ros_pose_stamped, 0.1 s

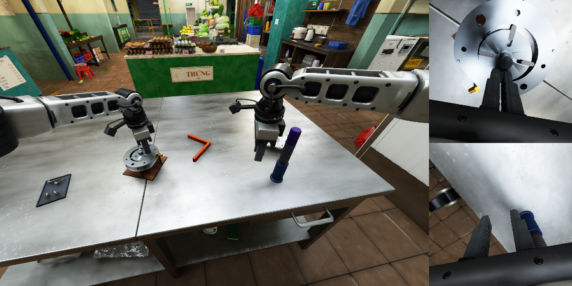R 460 -130 172, 0 0 -100, 98 -17 0, 28. L 573 266 81, 2 2 -100, 85 53 2, 5. Base. Head 0 40. Camera 125 0 491, 77 0 -64, 0 -100 0
right_pose: {position: {x: 0.4595, y: -0.1302, z: 0.1723}, orientation: {x: 0.766, y: 0.643, z: 0.000, w: 0.001}}
right_gripper: {position: 0.0284}
left_pose: {position: {x: 0.5729, y: 0.2656, z: 0.0807}, orientation: {x: 0.486, y: 0.874, z: 0.011, w: 0.003}}
left_gripper: {position: 0.0047}
base: {forward: 0.0000, left: 0.0000, turn_left: 0.000}
head: {pan: 0.002, tilt: 0.699}

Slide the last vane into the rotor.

left_pose: {position: {x: 0.5728, y: 0.2655, z: 0.0809}, orientation: {x: 0.485, y: 0.874, z: 0.010, w: 0.004}}
left_gripper: {position: 0.0187}
base: {forward: 0.0000, left: -0.0001, turn_left: 0.000}
